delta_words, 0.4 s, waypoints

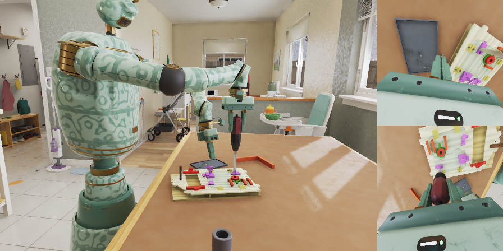R 184 201 924, 0 100 -1, -99 0 -12, 34. L 104 348 1032, 20 97 -14, 29 -19 -94, 2. Base. Camera 410, 0 20 98, 100 0 0

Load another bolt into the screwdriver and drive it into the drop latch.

R right 0 tipaway 0 close 10 L left 3 up 5 near 22 tipnear 3 cw 29 tipright 26 close 2
